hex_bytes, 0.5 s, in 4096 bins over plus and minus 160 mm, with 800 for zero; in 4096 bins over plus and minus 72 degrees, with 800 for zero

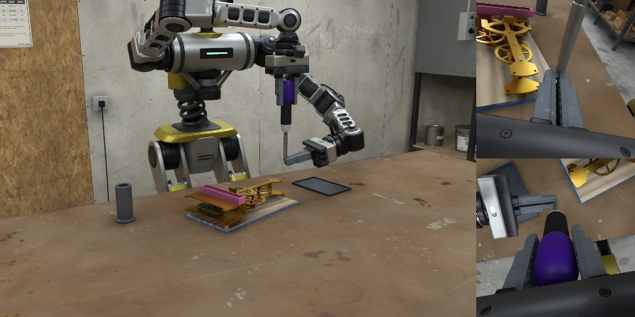R 131 188 1329, 1 100 -1, -87 0 -49, 35. L 141 357 1335, -92 22 -32, -33 0 95, 3. Base. Camera 450, 0 25 97, 100 1 0

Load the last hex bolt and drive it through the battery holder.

80C7DF814800800800FFF7F67F982380194E806F40800800800
